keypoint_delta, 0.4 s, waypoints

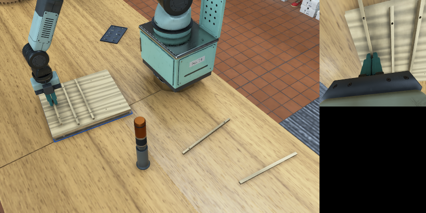R -427 859 843, 0 100 0, 89 0 45, 6. Camera 912, 0 73 69, 100 1 0

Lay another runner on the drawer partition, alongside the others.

R508509483504500501495500497
